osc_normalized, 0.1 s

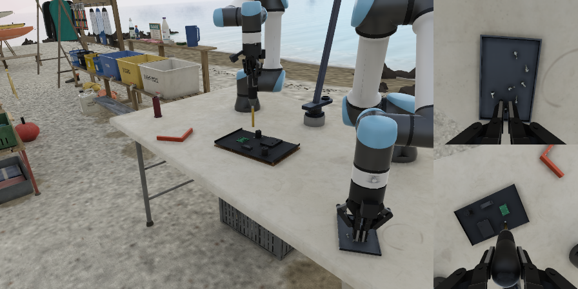R 356 -62 277, 0 1 -100, -26 -97 -1, 36. L 613 595 38, 0 0 -100, -64 77 0, 6. Camera 1263 898 590, -54 -73 -41, -79 61 -6

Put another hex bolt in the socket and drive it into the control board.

[0.000, 0.000, 0.000, 0.000, 0.000, 0.000, 0.52, -0.030, -0.044, -0.001, 0.000, 0.000, 0.000, 1.00]
